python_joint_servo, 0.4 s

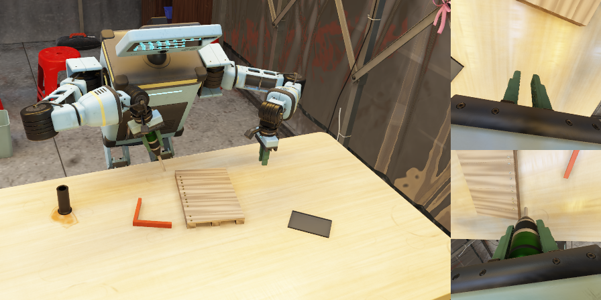R joints 126 39 -82 140 98 -76 102, 316 -68 202, 1 32 -95, 0 -95 -32, 37. L joints 104 70 -73 124 86 -94 135, 419 330 123, 0 0 -100, -99 13 0, 20. Torso joints 368. Base. Camera 1734 -542 1150, -74 40 -54, 42 90 9
right.servo_j([2.202, 0.686, -1.435, 2.440, 1.715, -1.322, 1.777])
right.gripper.move(0.037)
left.servo_j([1.807, 1.225, -1.269, 2.159, 1.507, -1.647, 2.361])
left.gripper.move(0.020)
torso.move(0.368)
base.move(0.000, 0.000, 0.000)

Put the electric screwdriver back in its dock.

right.servo_j([2.278, 0.935, -1.373, 2.419, 1.913, -1.486, 1.522])
right.gripper.move(0.000)
left.servo_j([1.810, 1.225, -1.267, 2.160, 1.510, -1.651, 2.362])
torso.move(0.367)
